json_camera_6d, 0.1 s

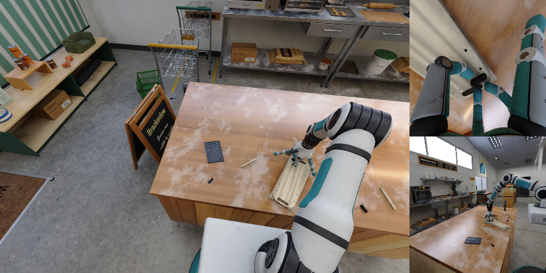R 513 135 1012, 0 62 78, 59 -63 50, 29, tips 0 -25 133, 110 -35 132, 12 17 132, -12 17 132, -108 -35 134. Base. Camera 900, 0 -62 -78
{"arm": {"position": [0.513, 0.135, 1.012], "rotation": [-0.807, -0.462, 0.368, 0.591, -0.632, 0.501], "gripper": 0.029, "thumb": [0.000, -0.025, 0.133], "index": [0.110, -0.035, 0.132], "middle": [0.012, 0.017, 0.132], "ring": [-0.012, 0.017, 0.132], "little": [-0.108, -0.035, 0.134]}, "base": [0.000, 0.000, 0.000]}

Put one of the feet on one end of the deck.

{"arm": {"position": [0.519, 0.124, 0.992], "rotation": [-0.807, -0.463, 0.368, 0.591, -0.633, 0.499], "gripper": 0.029, "thumb": [0.000, -0.022, 0.133], "index": [0.114, -0.036, 0.128], "middle": [0.012, 0.017, 0.132], "ring": [-0.013, 0.017, 0.132], "little": [-0.112, -0.036, 0.131]}, "base": [0.000, 0.000, 0.000]}
